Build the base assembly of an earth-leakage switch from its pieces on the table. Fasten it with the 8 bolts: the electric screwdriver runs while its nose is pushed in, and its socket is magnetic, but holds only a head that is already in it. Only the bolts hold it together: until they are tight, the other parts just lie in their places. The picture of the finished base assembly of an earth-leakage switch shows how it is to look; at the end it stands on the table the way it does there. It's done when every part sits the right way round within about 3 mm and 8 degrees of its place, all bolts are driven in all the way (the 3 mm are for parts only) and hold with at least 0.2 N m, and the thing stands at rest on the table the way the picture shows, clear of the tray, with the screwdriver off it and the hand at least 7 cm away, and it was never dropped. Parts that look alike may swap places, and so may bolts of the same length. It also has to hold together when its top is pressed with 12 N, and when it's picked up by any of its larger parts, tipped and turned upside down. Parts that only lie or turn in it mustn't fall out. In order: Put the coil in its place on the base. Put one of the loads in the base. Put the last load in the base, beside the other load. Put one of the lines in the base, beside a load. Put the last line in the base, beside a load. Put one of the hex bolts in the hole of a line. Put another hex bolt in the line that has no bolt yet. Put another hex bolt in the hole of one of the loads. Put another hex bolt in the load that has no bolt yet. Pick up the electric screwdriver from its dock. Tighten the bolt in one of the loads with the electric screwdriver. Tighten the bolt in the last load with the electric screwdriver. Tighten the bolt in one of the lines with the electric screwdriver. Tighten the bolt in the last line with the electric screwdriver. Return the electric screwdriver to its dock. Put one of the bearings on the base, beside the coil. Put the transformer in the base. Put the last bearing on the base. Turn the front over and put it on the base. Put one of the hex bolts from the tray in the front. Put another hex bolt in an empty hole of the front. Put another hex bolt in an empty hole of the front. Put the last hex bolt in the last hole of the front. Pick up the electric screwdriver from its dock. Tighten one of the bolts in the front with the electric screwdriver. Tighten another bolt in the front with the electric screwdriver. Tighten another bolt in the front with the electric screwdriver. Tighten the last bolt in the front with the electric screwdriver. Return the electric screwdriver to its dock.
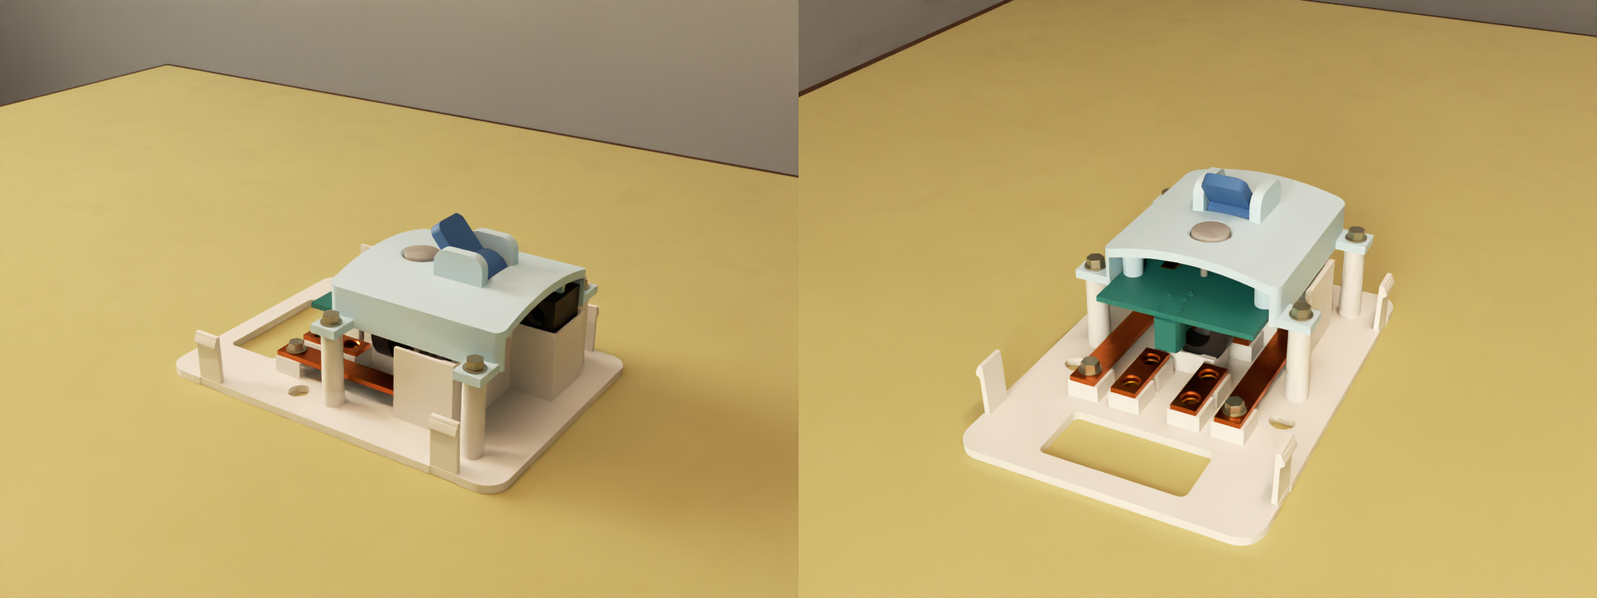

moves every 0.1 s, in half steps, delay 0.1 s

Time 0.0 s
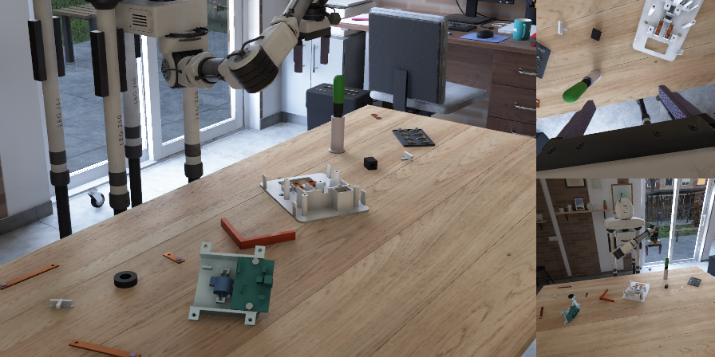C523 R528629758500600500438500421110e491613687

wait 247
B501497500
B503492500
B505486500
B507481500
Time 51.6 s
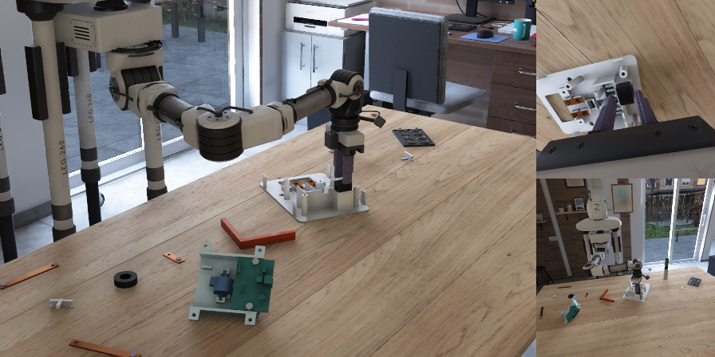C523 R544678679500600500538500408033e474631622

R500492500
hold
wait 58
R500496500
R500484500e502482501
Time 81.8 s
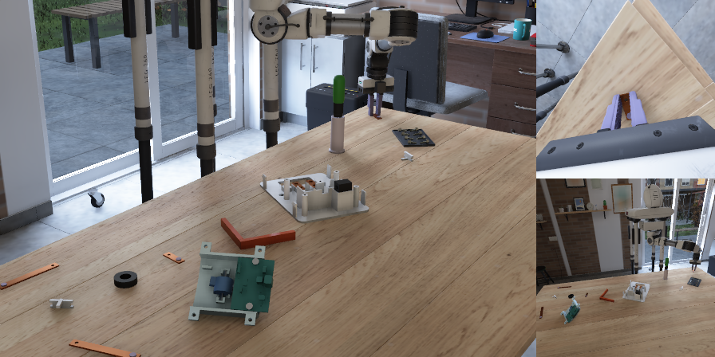C523 R589698873499600500596500528015e592607788

R500464500
R499448497
R499446486e495464481
R499456469
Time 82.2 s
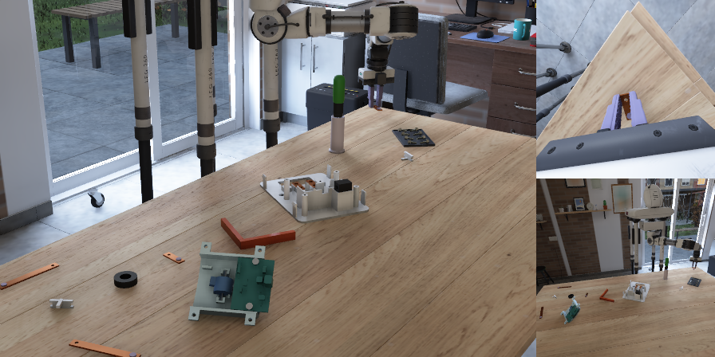C523 R589689872500600500596500528015e591601785

R500472444
R500486419
R500496403500498500500e473480411
R501496394
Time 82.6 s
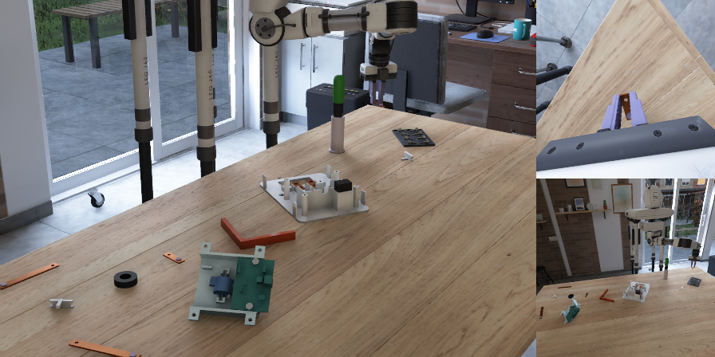C523 R589684856500600501596500529015e587597770

R498496391
R496498390499498502500e447478403
R499496389
R499496389498498499500
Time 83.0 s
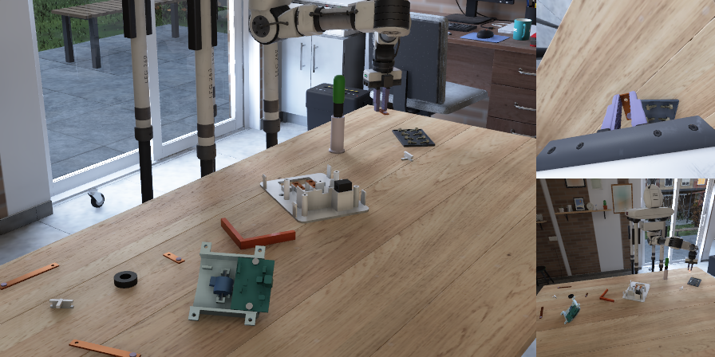C523 R588684835500600501595500530015e579594753

R496496390e425478413
R496496390500498500500
R495496389499498502500e416476426
R491496391
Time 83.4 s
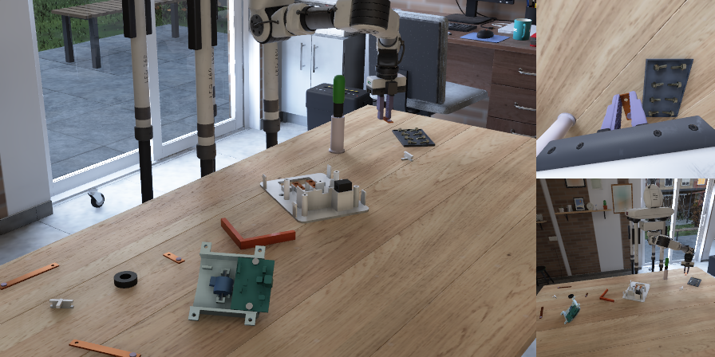C523 R588683811500600501595500531015e563589734

R488494392500498500500
R483496393e399478447
R477496392
R471494394497498501500
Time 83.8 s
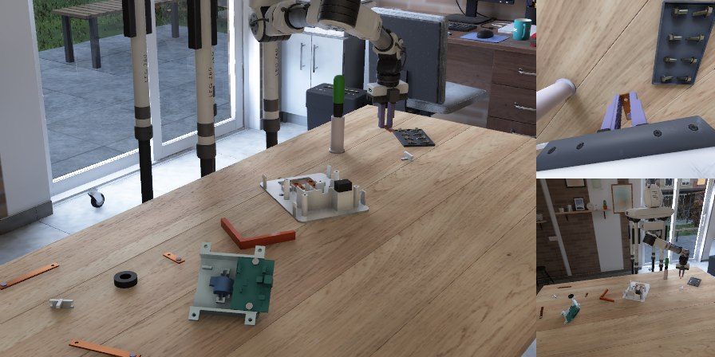C523 R584682784500600501595500532015e536584718

R467494396
R465494397500498500500e383506470
R462494397500498500500
R458494400
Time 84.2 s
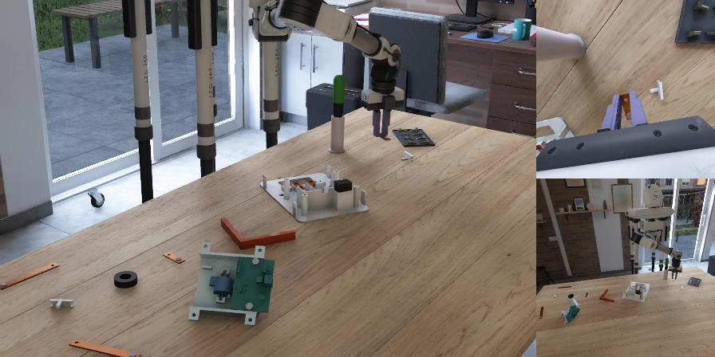C523 R576680762500600501594500534015e512583712

R453494401
R447496403500498500500
R444496405e402486513
R443496407499498502500
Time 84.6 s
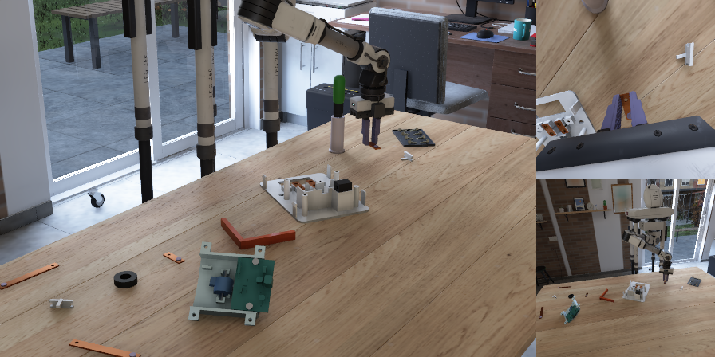C523 R567679743500600501594499535015e494582712

R441494411e403518516
R439494410
R437496409500498500500
R437496409
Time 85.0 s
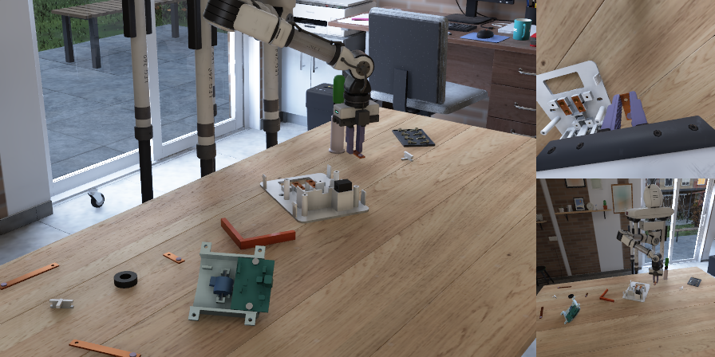C523 R552678721500600501593500536015e469584717

R439496410e443500527
R441498411500498500500
R446498421e464502519
R453500434
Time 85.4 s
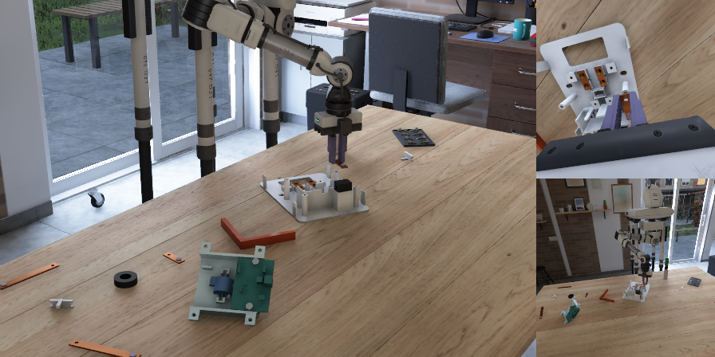C523 R539678702500600501593500537015e458585722

R466512451
R478526466
R489528482
R495522493
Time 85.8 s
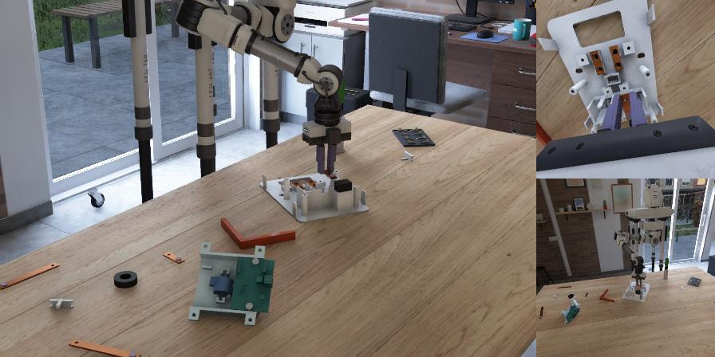C523 R534681695500600501593500538015e456587723

R499512497
R500504500
Re504492500
hold
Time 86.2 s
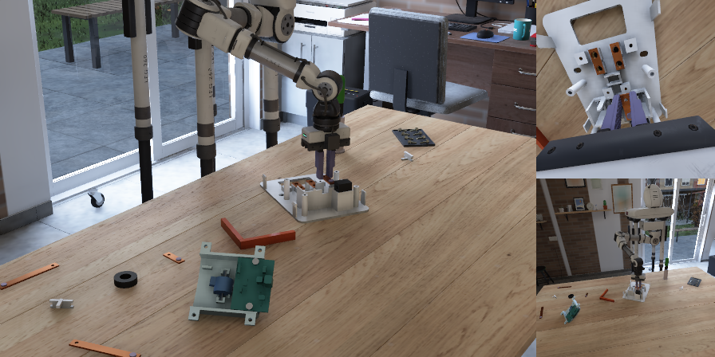C523 R534683694500600501593500537015e456589723

R500500500500498500500
hold
R500500500
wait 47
R500504500
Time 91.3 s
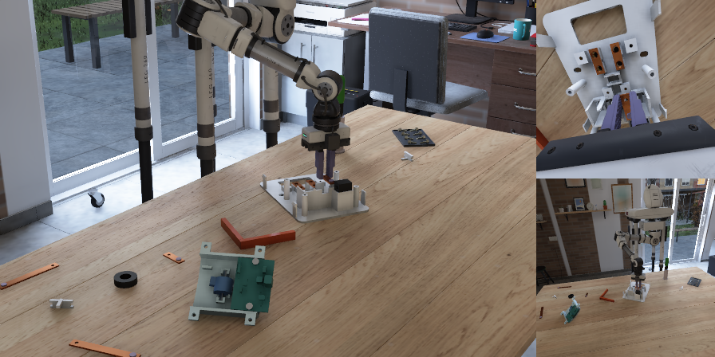C523 R534683694500600501592500538015e456588723

R500508500
R500508500
R500508500
R500510500
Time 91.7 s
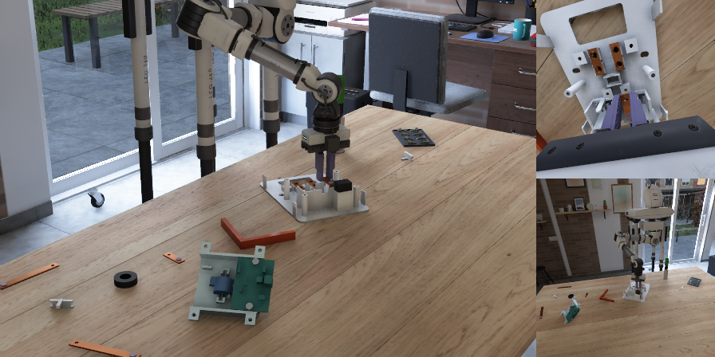C523 R534685694500600501592500538015e456589722

R500510500
R500510500
R500512500
R500512500
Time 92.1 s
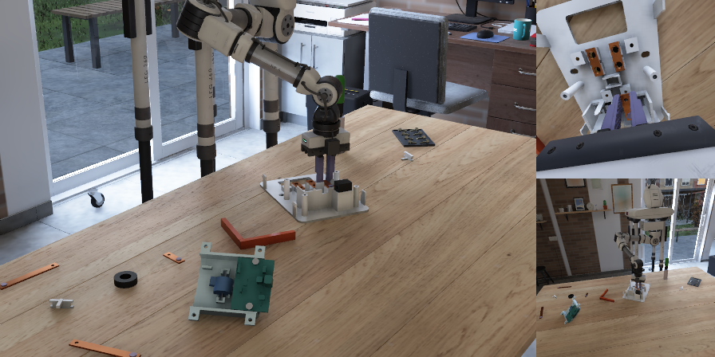C523 R534687694500600501592500538015e457591722

R500512500
R498510499
R498510499
R500512500
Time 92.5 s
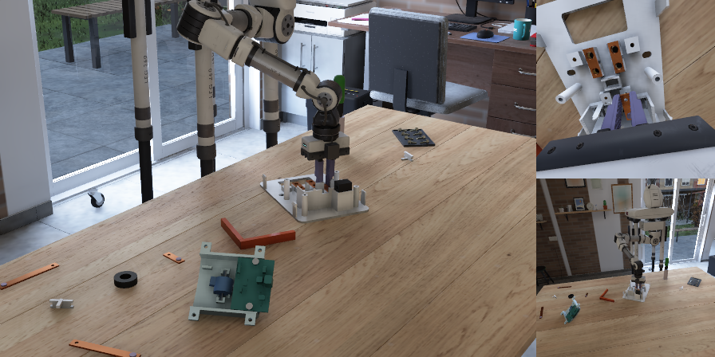C523 R534690694500600501592500538015e457593721

R499512502
R499512502
R500510500
R500510500
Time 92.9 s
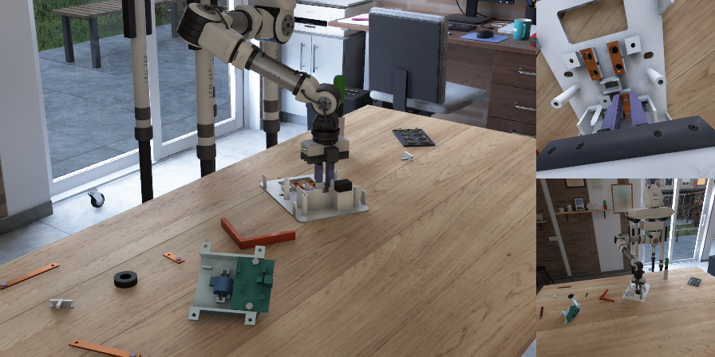C523 R534692695500600501592500538015e457594721

R500508500
R500506500
R500504500
hold
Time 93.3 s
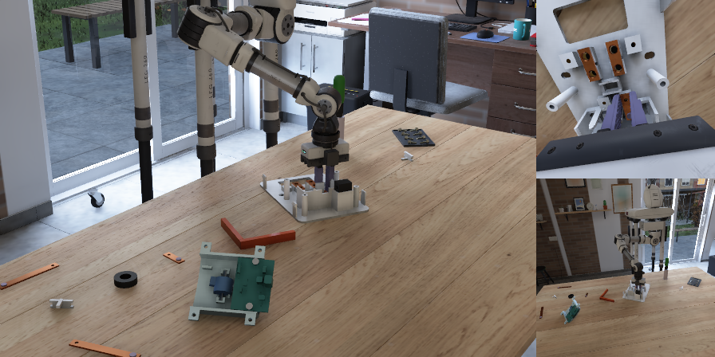C523 R534694694500600501592500538015e457595721

R500502500
R500504500
R500504500
R500500500
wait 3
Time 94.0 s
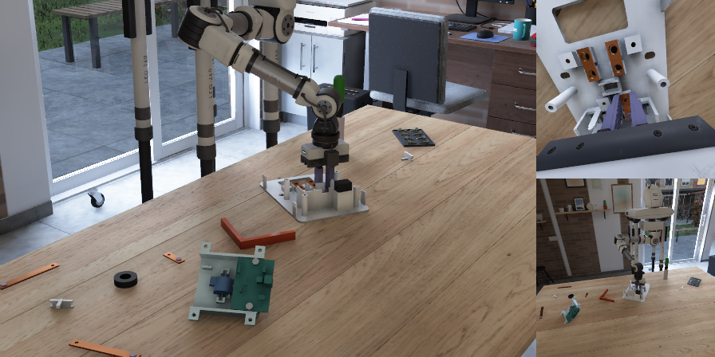C523 R534694694500600501592500538015e457596721

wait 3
R500500500500500500514
R500500500499500502509
hold
R500500500500500500500
hold
hold
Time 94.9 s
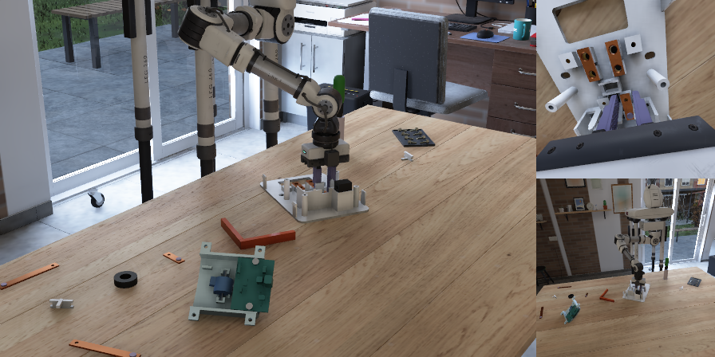C523 R534694694499600500592501538024e457595721

hold
R500496500
R500490500
R500482500
R500478500
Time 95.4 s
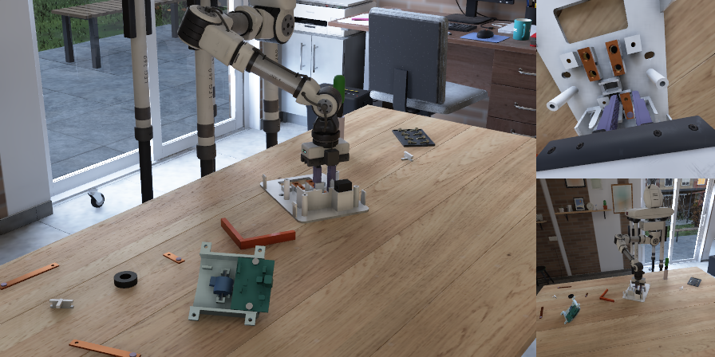C523 R534693694499600500592500538024e457595721

R500478500
R500482500
R500490500
hold
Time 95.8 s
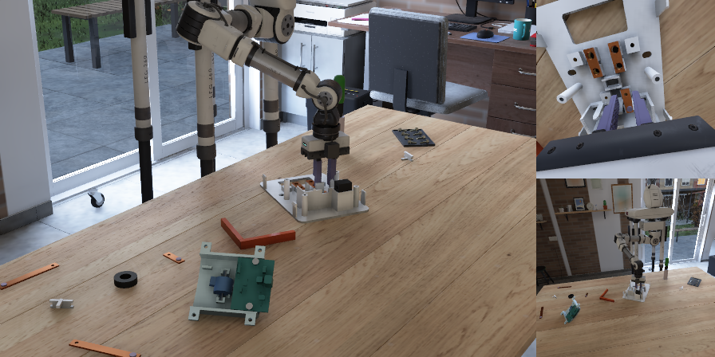C523 R534688694500600500592500538024e456592722

hold
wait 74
R500494500
R500484500
R500470500
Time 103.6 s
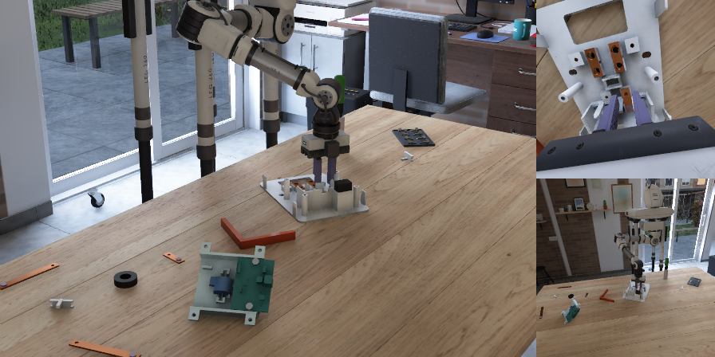C523 R534687694499600500592500538024e456592722

R503452499e497468510
R503442499
R500442500
R498452499
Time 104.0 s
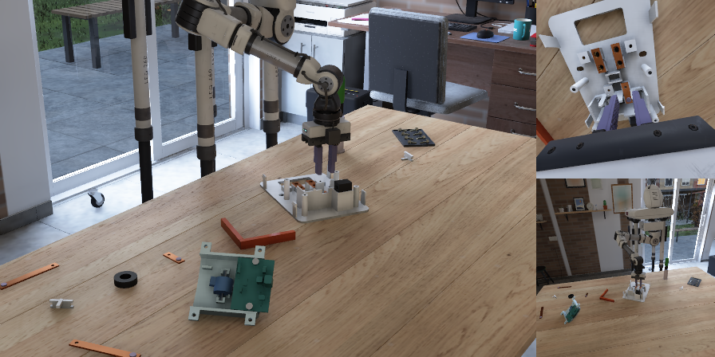C523 R534677694499600500592500538024e455585724

R500468500
R500482500
hold
hold
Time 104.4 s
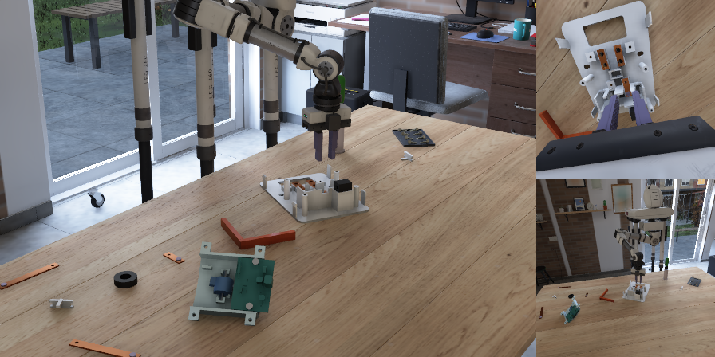C523 R534671694499600500592500538024e454583726

R500500500
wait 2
B499499500
B498496500
B497491500
B496487500
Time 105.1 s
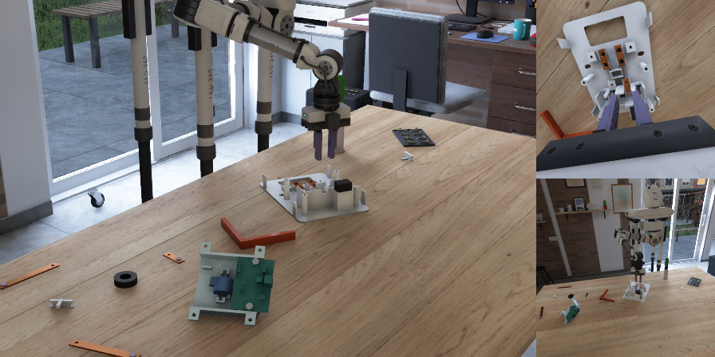C523 R533671694499600500592500538024e453583725

B494484500
B493481500
B492477500
B491474500
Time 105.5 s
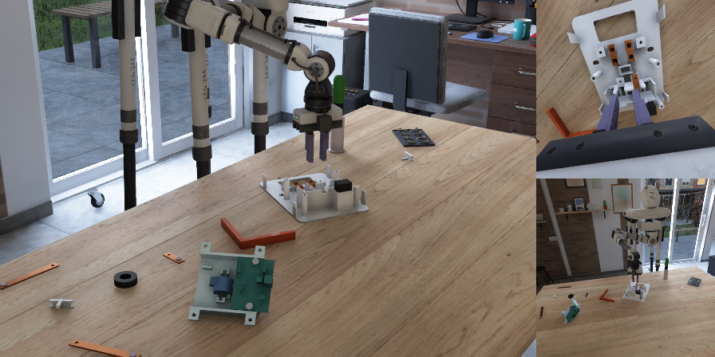C523 R526671690499600500592500538024e445583720

B489471500
B488468500
B487466500
B487464500
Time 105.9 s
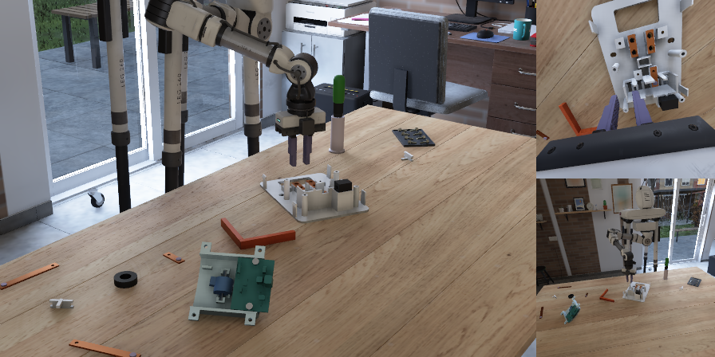C523 R516671683499600500592500538024e437583714

B486461500
B485459500
B485458500
B484457500
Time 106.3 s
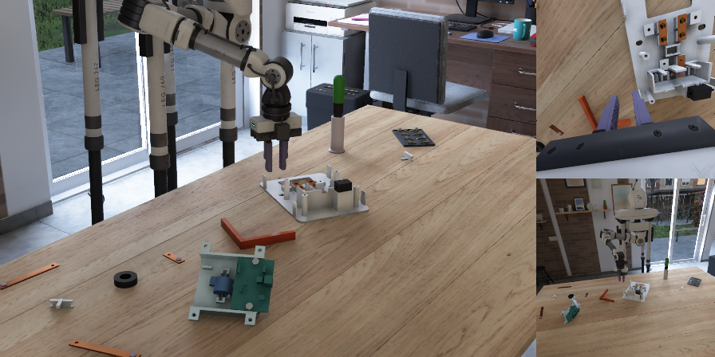C523 R501671674499600500592500538024e422583705

B484456500
B484455500
B484455499
B483455499
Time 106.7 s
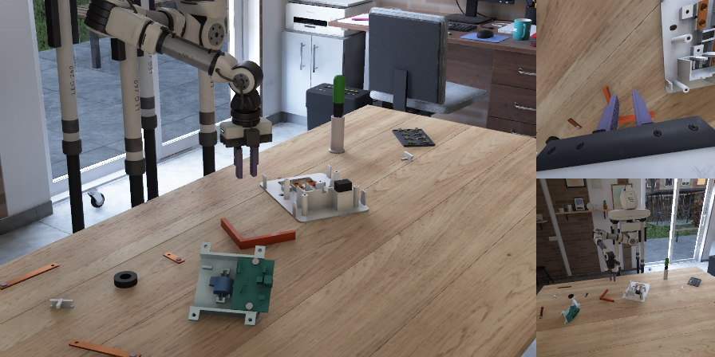C523 R482671662499600500592500538024e400583692

B483456500
B484457500
B485458500
B485459500
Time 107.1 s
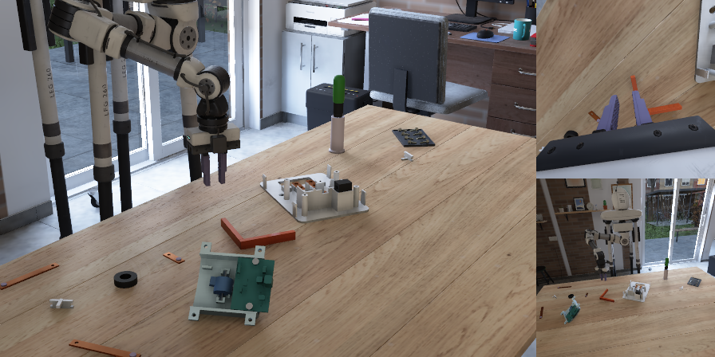C523 R464671651499600500592500538024e383583681

B486460500
B487462500
B487465500
B488468500
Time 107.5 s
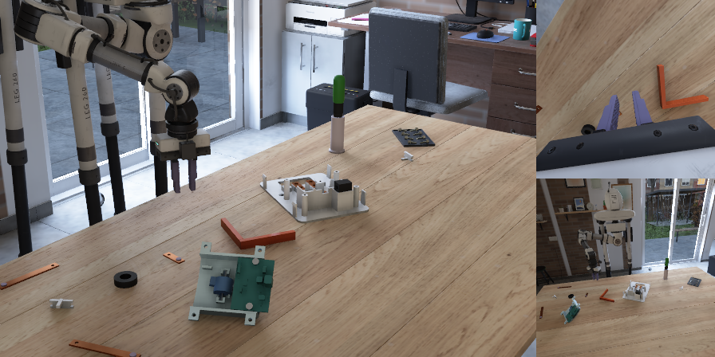C523 R449671641500600500592500538024e368583672

B489470500
B490473500
B491476500
B493480500
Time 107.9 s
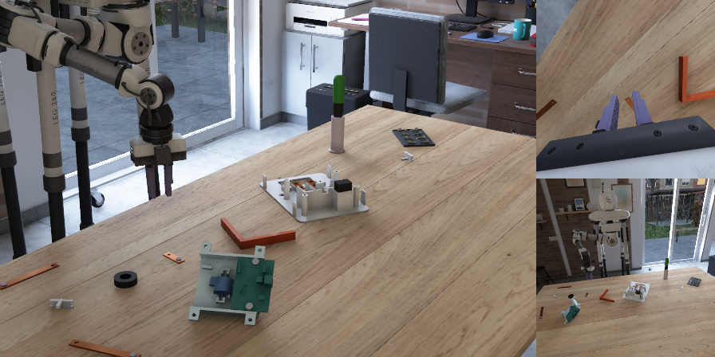C523 R437671634500600501592500538024e357583665

B494483500
B495487500
B496491500
B498494500
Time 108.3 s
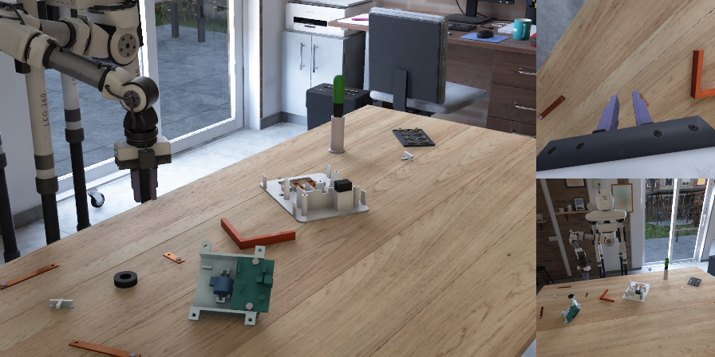C523 R432671631500600500592500538024e353583662

hold
hold
hold
hold
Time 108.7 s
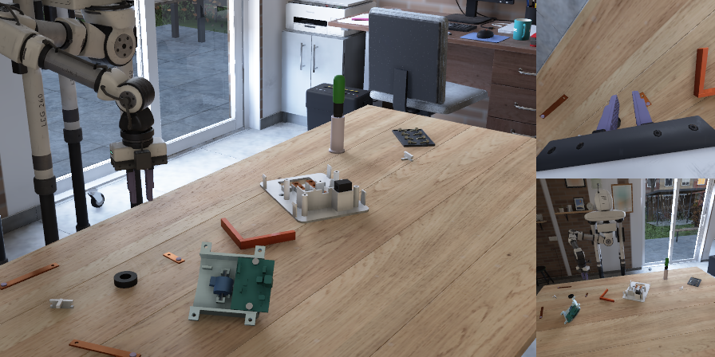C523 R430671630499600500592500538024e351583661

hold
hold
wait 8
R504502498500498500508
R509508492500492500500
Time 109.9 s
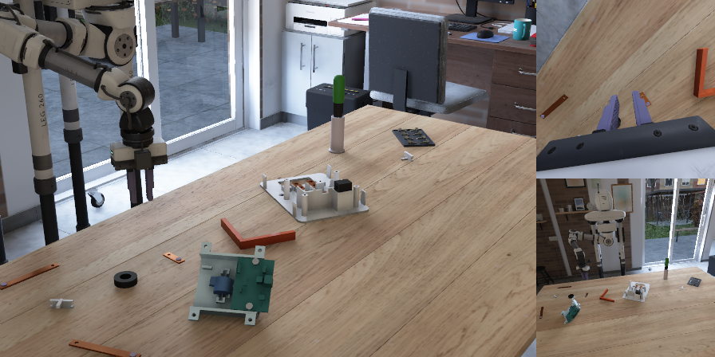C523 R431671630499600500592500538024e351583661

R521516484500484500500
R537526473500474500500
R546534464500466500500
R548538461500464500500e549534466
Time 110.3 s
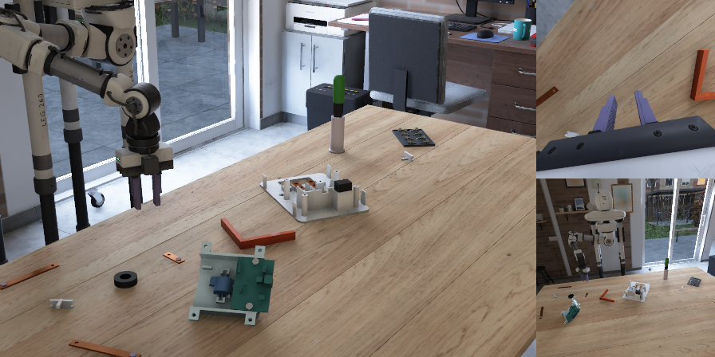C523 R436675625499600500586500552032e358589656

R543540465498468499500
R532542477498476499500
R519540488498486499500
R507530495
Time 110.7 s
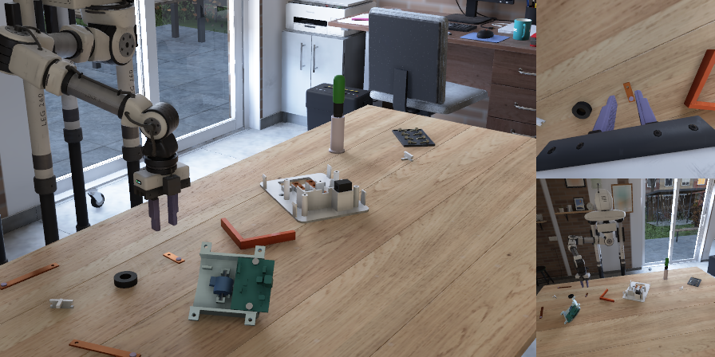C523 R444683619499600500574500568032e365595651

R501520498
R500508500500500500500
Re503494499
hold
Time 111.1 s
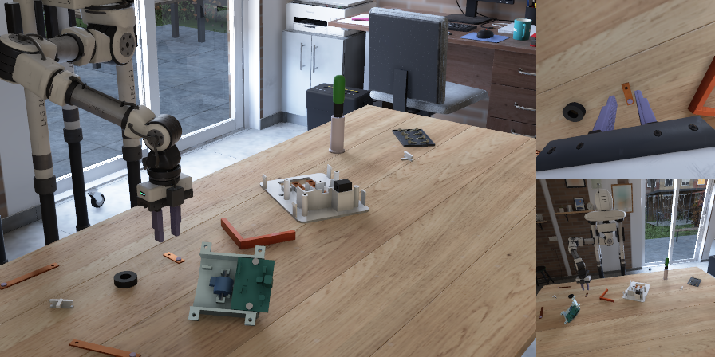C523 R445687619500600500572500569032e366598650

hold
hold
hold
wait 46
R500504500
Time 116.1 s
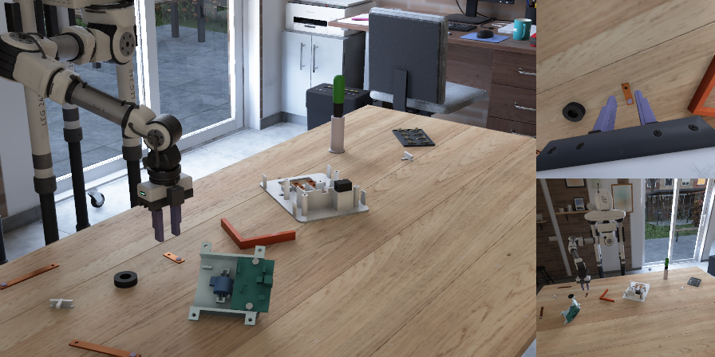C523 R445687619500600500572500569032e366597650

R500510500500498500500
R499520502
R498530503500496500500
R501534503
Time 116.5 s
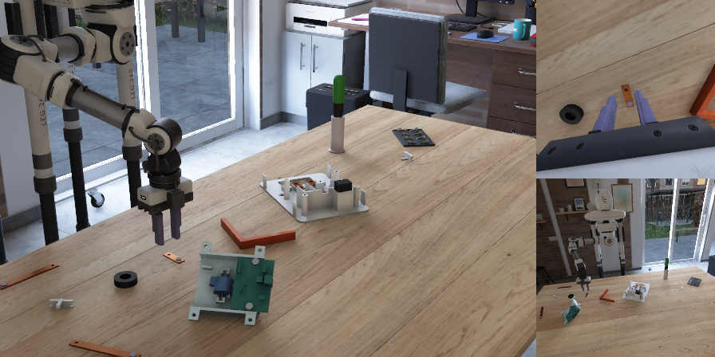C523 R445691619500600500571500571032e367600650

R502532501
R500528500
R497520501
R499512502e503500499
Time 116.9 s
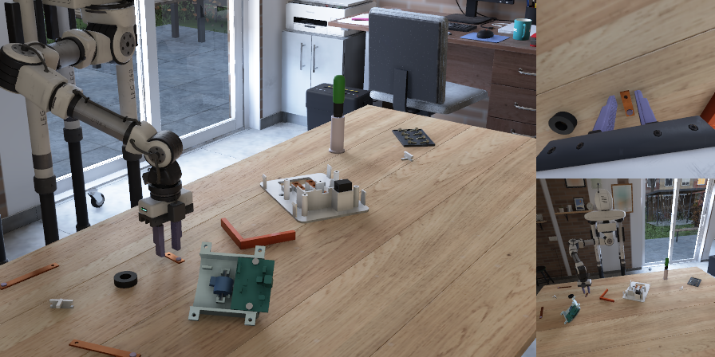C523 R445697619500600500570500571032e367604650

R500510500
hold
R500504500
R500502500500498500468
hold
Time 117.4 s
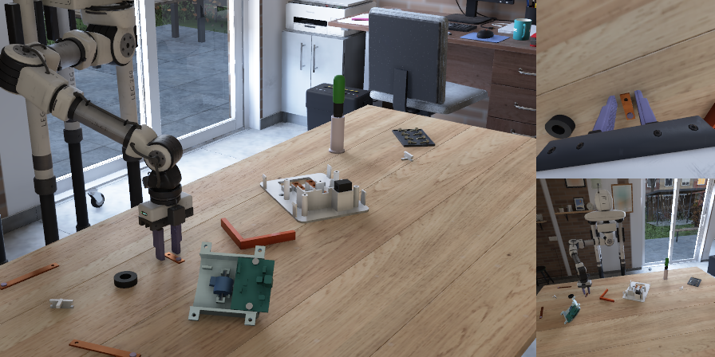C523 R445699619500600500570500571032e368604649

R500502500500500500500
hold
hold
hold
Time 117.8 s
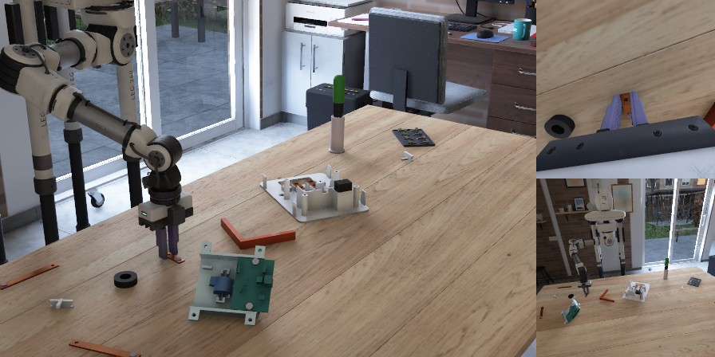C523 R445699619500600500570500571015e368604649

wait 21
R500496500
R499486502
R500466500
R502450501
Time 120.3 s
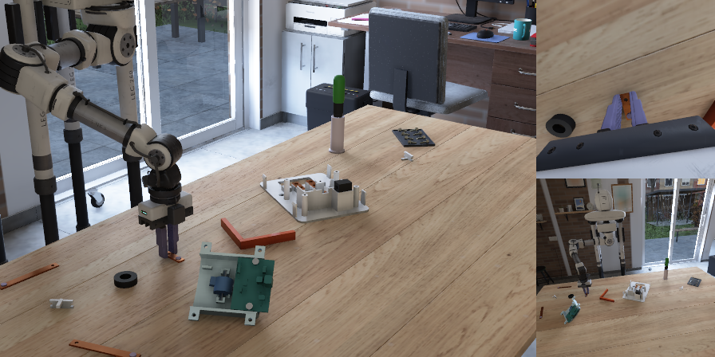C523 R445697619500600500570500571015e367603650

R508446507e498466503
R518450517500502500500
R538466534500506500500
R557482549502508501500e536488489
